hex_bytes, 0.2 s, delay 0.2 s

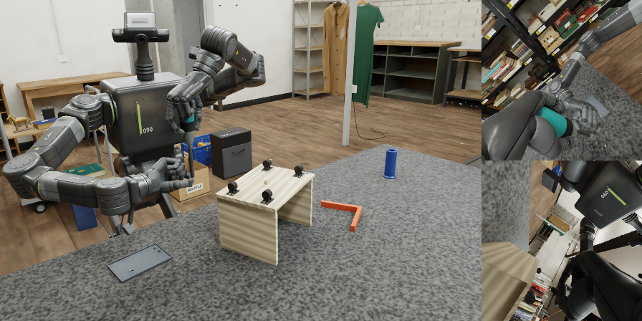R -136 386 898, 98 8 20, -20 -4 98, 0, tips 17 40 106, 19 52 108, 7 45 63, -10 43 56, -22 42 51. L -147 246 894, 1 100 0, 82 -1 57, 29, tips 15 -20 124, 23 -64 126, 6 -64 125, -10 -43 56, -22 -42 51. Base. Camera 600, -2 35 94, 100 4 0

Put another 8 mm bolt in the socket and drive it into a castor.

800800800800800800FFF8008008008008008008008008008008008008008008007FF80A7E9800800800DA1800800800800800800800800800800800800800800800800800800
